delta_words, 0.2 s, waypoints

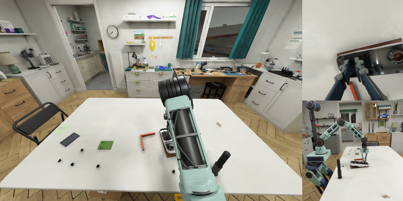R 144 651 566, -1 100 0, 20 0 -98, 15. Base. Head 1 33. Camera 725, 0 54 84, 100 0 0

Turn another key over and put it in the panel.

R left 4 down 18 away 6 tipaway 1 cw 1 close 6 B500500500 E500500
